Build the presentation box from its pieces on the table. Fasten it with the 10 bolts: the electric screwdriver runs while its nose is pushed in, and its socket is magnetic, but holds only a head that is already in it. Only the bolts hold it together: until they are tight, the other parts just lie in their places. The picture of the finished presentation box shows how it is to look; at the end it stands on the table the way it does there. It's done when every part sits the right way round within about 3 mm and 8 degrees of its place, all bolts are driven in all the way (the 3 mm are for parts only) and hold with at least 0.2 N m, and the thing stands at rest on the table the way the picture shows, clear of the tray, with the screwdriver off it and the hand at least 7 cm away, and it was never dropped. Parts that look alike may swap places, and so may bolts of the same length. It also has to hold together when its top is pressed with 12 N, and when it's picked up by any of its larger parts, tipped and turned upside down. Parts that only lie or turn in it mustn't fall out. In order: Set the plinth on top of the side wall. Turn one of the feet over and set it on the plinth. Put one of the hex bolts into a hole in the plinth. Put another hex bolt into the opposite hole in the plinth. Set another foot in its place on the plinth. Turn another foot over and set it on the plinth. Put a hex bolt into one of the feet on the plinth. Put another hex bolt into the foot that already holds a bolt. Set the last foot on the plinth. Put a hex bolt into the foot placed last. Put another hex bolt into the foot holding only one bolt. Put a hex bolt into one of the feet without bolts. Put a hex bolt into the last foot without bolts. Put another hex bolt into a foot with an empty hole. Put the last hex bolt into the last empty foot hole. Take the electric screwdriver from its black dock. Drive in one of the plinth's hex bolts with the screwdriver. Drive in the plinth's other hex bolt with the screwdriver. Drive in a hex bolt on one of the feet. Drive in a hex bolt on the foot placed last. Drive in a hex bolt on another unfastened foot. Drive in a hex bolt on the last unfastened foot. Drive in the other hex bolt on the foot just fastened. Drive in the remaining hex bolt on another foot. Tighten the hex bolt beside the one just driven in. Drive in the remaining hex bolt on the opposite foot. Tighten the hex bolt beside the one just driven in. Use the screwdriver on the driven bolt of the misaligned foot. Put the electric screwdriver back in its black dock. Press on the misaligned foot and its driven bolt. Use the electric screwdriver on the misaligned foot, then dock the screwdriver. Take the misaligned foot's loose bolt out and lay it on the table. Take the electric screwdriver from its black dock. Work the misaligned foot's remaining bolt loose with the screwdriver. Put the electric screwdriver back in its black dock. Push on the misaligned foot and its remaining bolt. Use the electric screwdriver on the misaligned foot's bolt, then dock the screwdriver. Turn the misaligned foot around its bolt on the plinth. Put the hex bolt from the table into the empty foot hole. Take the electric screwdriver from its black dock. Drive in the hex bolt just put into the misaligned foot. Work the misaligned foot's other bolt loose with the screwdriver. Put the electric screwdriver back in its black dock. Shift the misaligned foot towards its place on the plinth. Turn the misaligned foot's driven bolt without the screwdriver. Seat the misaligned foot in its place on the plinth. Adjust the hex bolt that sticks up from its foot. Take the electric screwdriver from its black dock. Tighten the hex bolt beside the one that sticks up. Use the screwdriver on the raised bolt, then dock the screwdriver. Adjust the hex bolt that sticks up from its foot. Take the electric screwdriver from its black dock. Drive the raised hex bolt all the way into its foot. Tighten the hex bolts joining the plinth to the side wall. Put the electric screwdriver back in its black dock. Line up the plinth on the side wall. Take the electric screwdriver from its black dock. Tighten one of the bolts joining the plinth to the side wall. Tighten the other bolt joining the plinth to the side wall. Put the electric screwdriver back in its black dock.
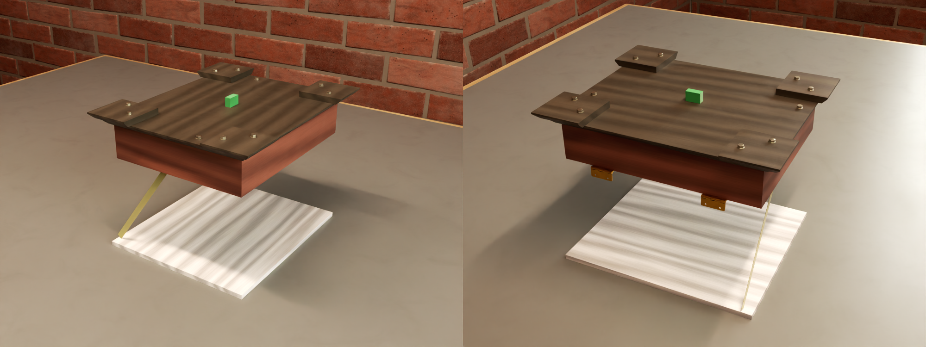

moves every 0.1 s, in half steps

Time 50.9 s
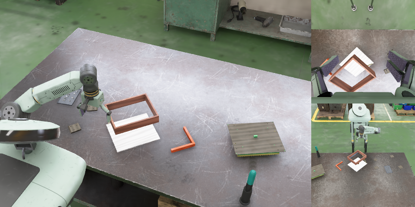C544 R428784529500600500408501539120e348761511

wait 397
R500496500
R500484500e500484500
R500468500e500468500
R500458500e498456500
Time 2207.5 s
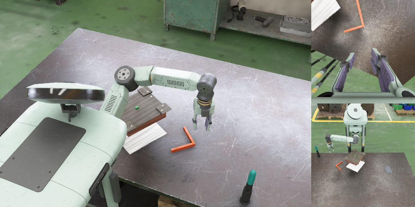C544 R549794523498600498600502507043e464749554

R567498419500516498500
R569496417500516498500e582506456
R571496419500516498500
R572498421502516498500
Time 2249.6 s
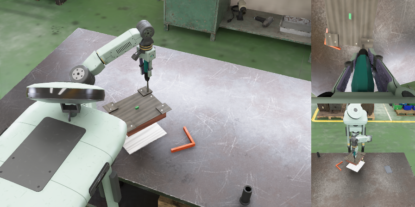C544 R484776600500600499432501573027e412752560

hold
hold
R500502498
R498512498
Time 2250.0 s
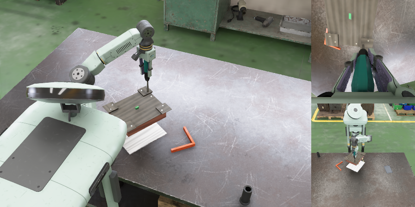C544 R484776600501600500432500573027e412752560

R498520500
R500506500
R500490500
R500492500
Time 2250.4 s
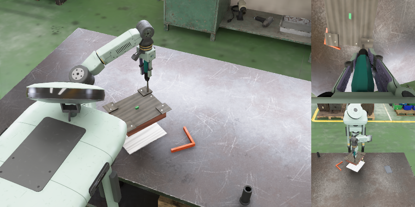C544 R484776600501600500432501573027e412752560

hold
R500498500
R500502500500500500500
R500514500
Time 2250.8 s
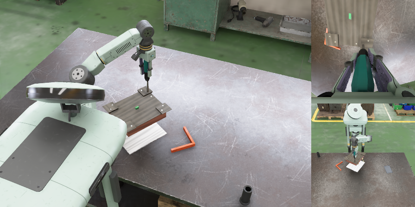C544 R484776600501600500432501573027e412752560

R500520500
R500506500
R500490502
hold
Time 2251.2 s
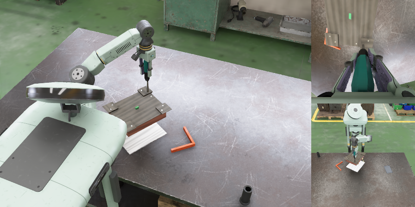C544 R484776600501600499432501573027e412752560

hold
hold
R500502500
R500514500
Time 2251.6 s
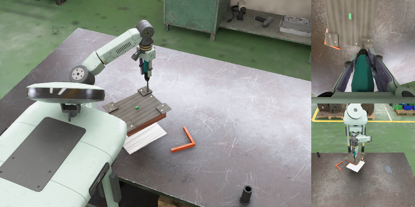C544 R484776600501600500432501573027e412752560

R500520500
R500506500
R502490500
R502492500
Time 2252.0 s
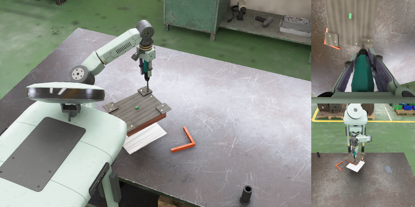C544 R484776600500600500432501573027e412752560

hold
R500498500
hold
hold
